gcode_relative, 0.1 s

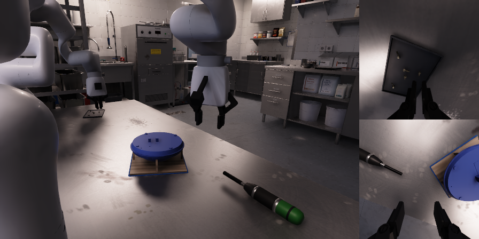R 507 -144 159, 5 3 -100, -48 88 0, 56. L 395 650 52, -1 -19 -98, 100 0 -1, 10. Camera 101 -587 343, 54 79 -30, 83 -56 1

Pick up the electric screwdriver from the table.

T1 G91 G1 X4.8 Y-13.9 Z-0.5 A0.8 B-0.4 C3.8 S56.0
T2 G91 G1 X-0.1 Y0.1 Z0.0
